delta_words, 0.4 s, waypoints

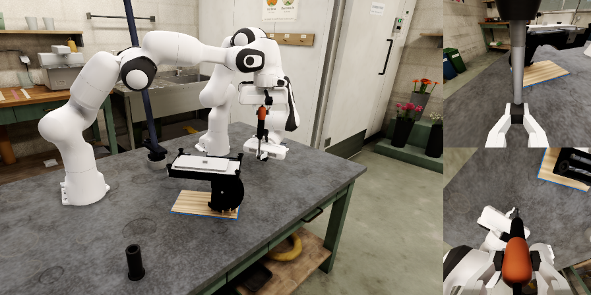R 174 307 1066, 1 100 -3, -100 0 -8, 34. L 181 521 1076, -48 15 -86, -87 1 49, 0. Camera 649, 1 41 91, 100 -2 0

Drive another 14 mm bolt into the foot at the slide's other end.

R right 0 close 34 L up 1 tipaway 0 open 11
